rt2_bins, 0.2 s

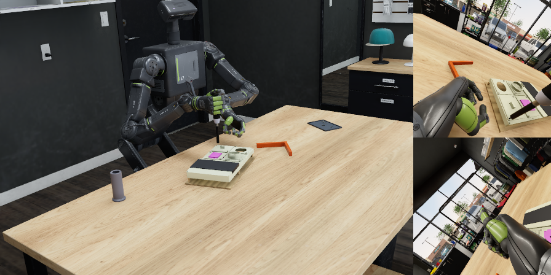R 542 -229 249, 81 59 9, 58 -81 8, 0, tips 57 99 78, 22 32 66, 5 28 63, -11 27 62, -28 39 72. L 499 -178 64, 27 -82 -51, -93 -36 9, 2, tips 17 -34 106, 18 -59 108, 7 -43 74, -10 -40 66, -21 -39 60. Base. Camera 1712 -1724 731, -62 71 -32, 76 64 -6

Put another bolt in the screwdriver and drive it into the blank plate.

0 127 128 128 128 128 128 255 128 128 128 128 128 128 128 128 128 128 128 128 128 128 128 128 128 128 128 128 128 249 128 128 128 128 128 128 128 128 128 128 128 128 128 128 128 128 128 128
